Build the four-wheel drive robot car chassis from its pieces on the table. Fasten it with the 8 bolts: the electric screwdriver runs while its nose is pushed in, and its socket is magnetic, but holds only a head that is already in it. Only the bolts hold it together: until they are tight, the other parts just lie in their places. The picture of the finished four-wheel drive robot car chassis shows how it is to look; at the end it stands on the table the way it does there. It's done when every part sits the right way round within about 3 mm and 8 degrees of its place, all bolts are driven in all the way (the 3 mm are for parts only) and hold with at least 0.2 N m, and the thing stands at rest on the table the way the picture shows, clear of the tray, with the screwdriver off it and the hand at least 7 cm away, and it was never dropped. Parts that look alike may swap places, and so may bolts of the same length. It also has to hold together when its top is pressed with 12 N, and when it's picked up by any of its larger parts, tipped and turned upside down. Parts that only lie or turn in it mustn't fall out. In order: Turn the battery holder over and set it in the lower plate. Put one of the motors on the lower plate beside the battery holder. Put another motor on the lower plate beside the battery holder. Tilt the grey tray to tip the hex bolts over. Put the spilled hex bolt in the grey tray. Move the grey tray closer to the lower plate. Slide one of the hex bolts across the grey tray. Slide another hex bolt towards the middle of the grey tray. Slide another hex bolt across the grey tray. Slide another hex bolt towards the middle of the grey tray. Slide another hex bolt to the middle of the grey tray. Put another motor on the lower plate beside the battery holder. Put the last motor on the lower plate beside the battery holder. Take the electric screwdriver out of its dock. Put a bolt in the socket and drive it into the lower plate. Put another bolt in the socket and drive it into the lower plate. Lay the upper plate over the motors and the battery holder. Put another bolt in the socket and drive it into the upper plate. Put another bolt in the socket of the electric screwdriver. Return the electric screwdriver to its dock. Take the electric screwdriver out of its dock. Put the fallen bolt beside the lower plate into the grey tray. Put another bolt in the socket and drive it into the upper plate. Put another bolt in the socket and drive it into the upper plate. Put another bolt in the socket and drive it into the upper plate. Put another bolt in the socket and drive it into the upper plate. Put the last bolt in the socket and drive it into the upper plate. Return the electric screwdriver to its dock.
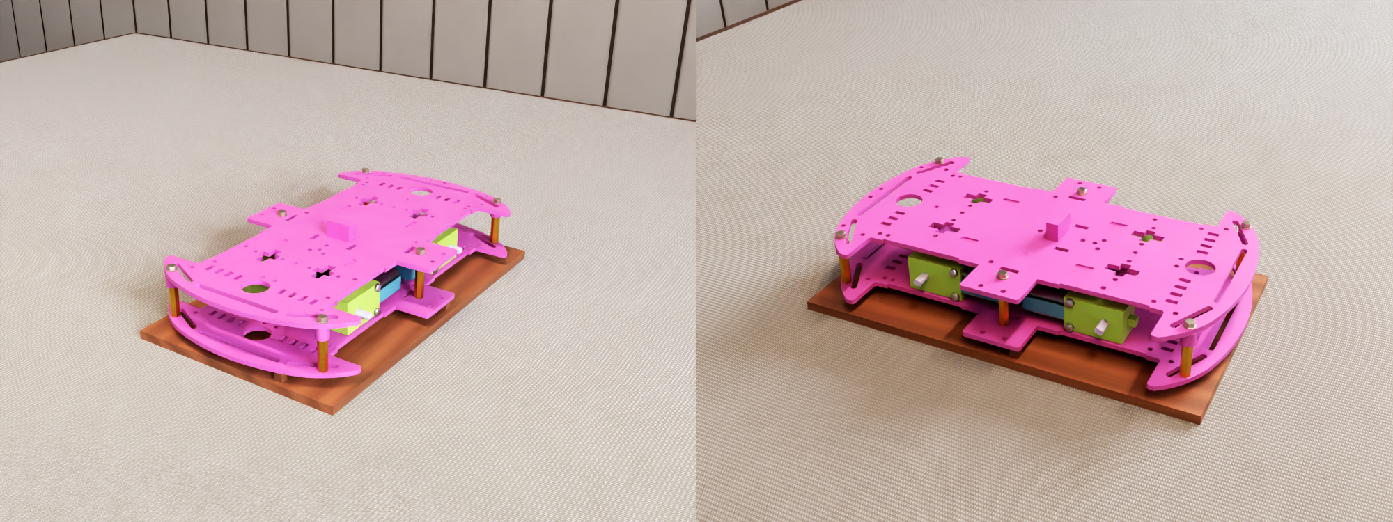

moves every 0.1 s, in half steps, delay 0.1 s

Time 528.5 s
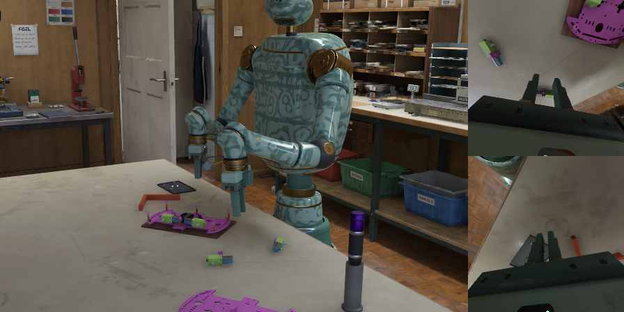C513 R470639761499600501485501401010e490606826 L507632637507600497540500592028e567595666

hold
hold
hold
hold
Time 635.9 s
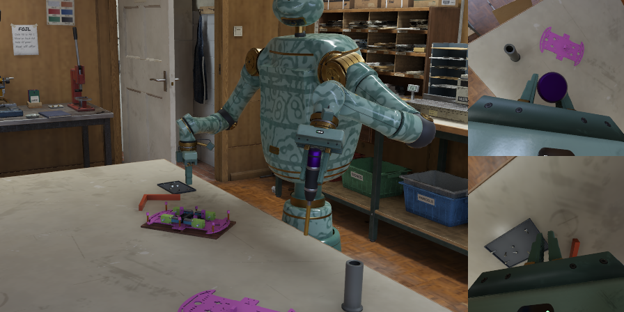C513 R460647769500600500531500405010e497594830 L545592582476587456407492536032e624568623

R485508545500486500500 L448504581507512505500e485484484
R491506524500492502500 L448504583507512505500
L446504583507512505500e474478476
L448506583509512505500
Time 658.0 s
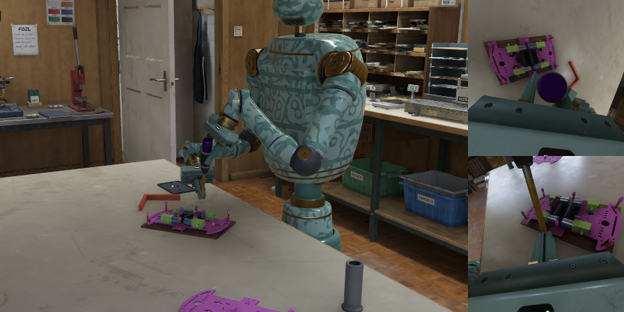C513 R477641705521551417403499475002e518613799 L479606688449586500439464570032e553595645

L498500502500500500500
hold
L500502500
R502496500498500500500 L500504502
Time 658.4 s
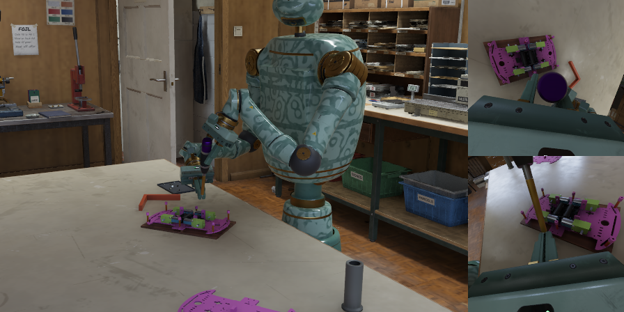C513 R476641705521551417403499475002e518613799 L479606688449586500439464570032e553595645

L500506502
L499506504
L499506504
L499506504
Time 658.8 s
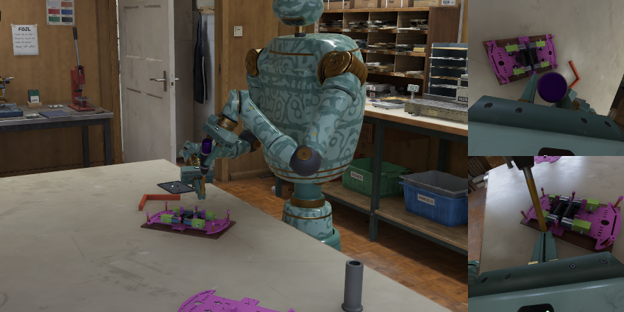C513 R476641705520551417403499475002e518613799 L478607689449586500439464570032e553595646

L501508504
hold
R502494498 L501504504
L499504504
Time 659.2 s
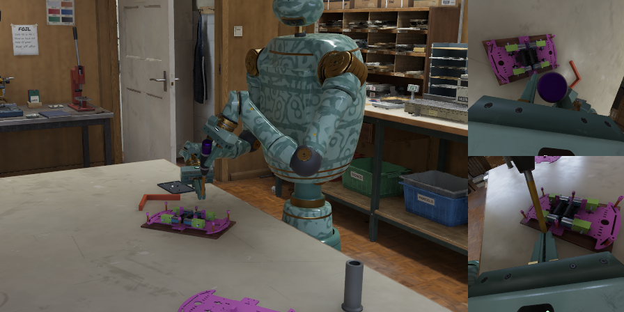C513 R476641705520551417403499475003e518613800 L479608689449586500439464570032e553596646

hold
hold
hold
hold
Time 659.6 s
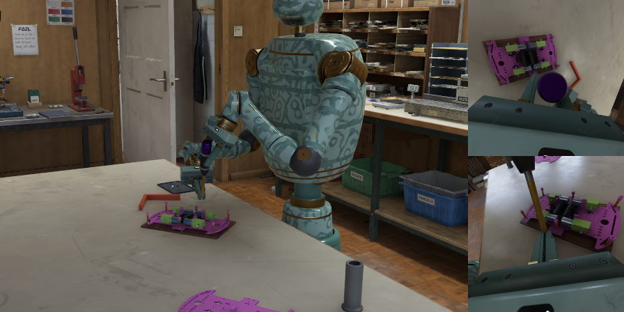C513 R476641705520551417403499475002e519613800 L478608689449586500439464571032e553596646

hold
hold
hold
R501494496498500498514
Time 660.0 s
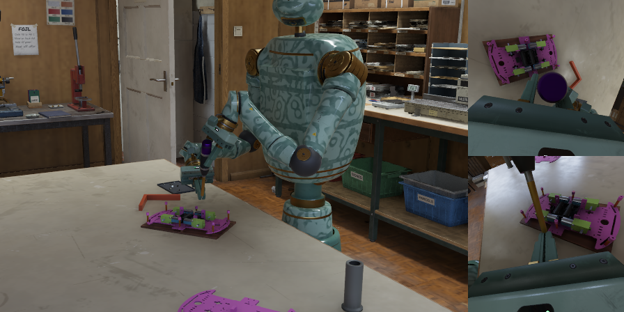C513 R476641705520551417403499476002e518613800 L478608689449586499439464571031e553596646

R501494496498500500510 L500500502
L502496502
L500492500
L502490498
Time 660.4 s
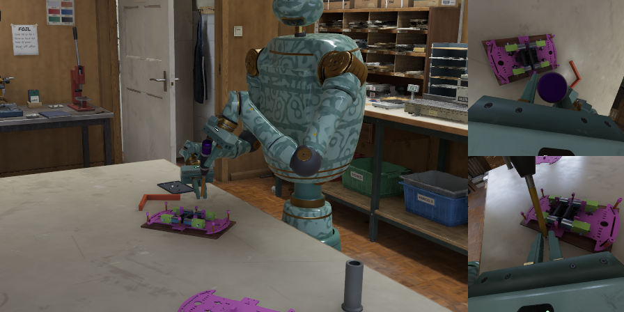C513 R476640705520551416403498476012e518613799 L478607689449586500439464570031e553596646

hold
hold
hold
hold
hold
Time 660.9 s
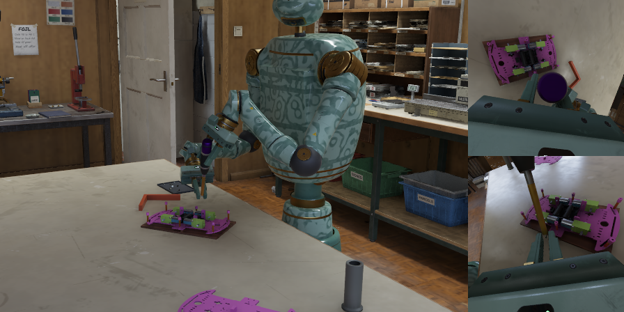C513 R476640705520551416403498476012e519613799 L479607689449586500439464570031e553595646

hold
hold
hold
hold
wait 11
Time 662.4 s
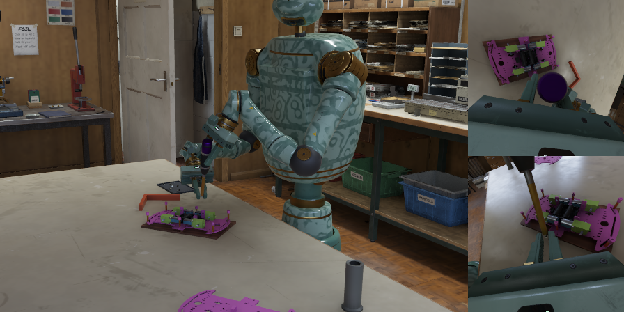C513 R476640705520551416403498476012e518613799 L479607689449586500439464570031e553595646

hold
hold
hold
hold
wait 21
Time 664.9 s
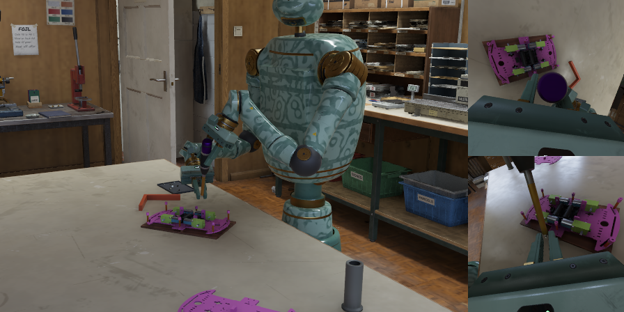C513 R476640705520551416403498476012e518613799 L479607689449586500439464570031e553595646

hold
hold
hold
hold
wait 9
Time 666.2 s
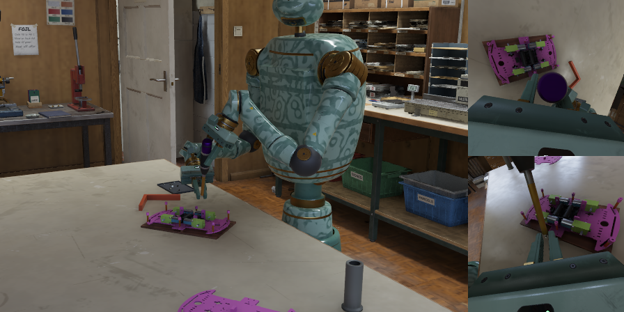C513 R476640705520551416403498476012e518613799 L479607689449586500439464570031e553595646

hold
hold
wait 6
R500490510 L499490496498502500500
R498478525500500500503e501496518 L498478490498506500500
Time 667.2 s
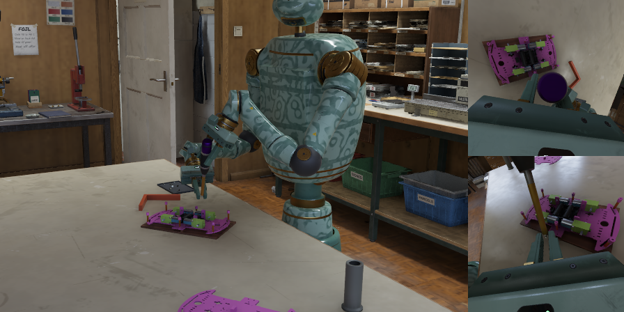C513 R476640705520551416403498476012e518613800 L479607689449586500439464571031e553595645

R491458524 L494476487492520503500
R485440506502500500495 L486486488485536506500
R465458483506500501500 L480494489481544507500
R440498465510500502500e438494453 L480496487481550507500e503488481
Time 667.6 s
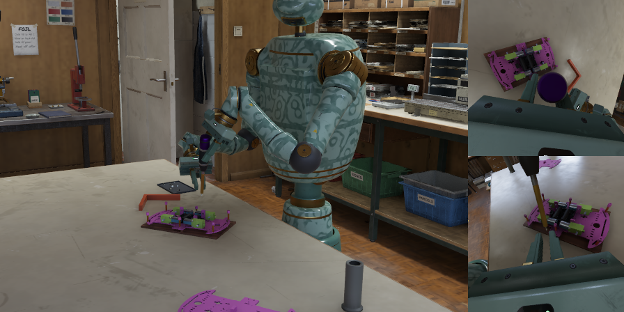C513 R472630707520553417403499476010e512611802 L476603685446584504460471587031e552591641

R427526457512498502500 L478498487481550507500
R424534453512500502500 L478498487479550507500
R424534455513500504500 L480498487479550505500
R426534455513500504500 L482496489481552505500
